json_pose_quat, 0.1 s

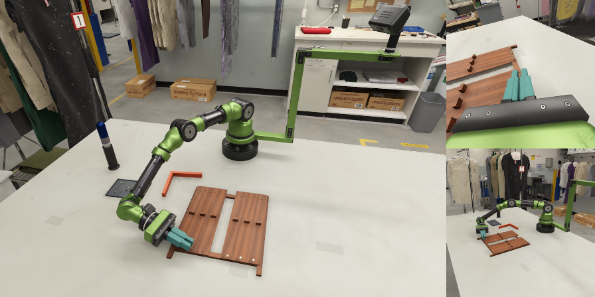R 560 -50 37, 18 95 -26, 98 -19 1, 6. Camera 987 174 691, -80 -21 -56, -24 97 -2
{"arm": {"position": [0.560, -0.050, 0.037], "rotation": [0.386, -0.610, -0.507, -0.471], "gripper": 0.006}}

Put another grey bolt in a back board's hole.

{"arm": {"position": [0.560, -0.050, 0.033], "rotation": [0.385, -0.610, -0.507, -0.471], "gripper": 0.000}}
